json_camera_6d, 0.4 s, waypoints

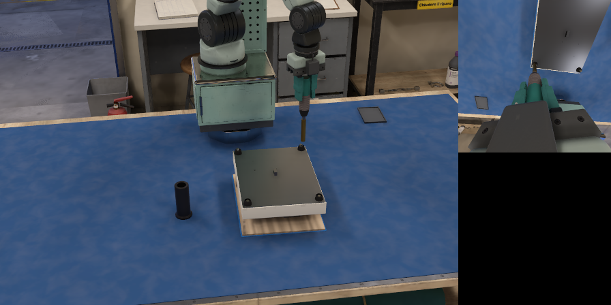R 213 -164 1697, 3 86 52, -92 23 -31, 30. Camera 1024, -3 -85 -52
{"arm": {"position": [0.213, -0.164, 1.697], "rotation": [0.384, 0.467, -0.796, -0.923, 0.225, -0.313], "gripper": 0.030}}

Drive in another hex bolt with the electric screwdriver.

{"arm": {"position": [0.211, -0.162, 1.699], "rotation": [0.384, 0.466, -0.797, -0.923, 0.226, -0.313], "gripper": 0.020}}
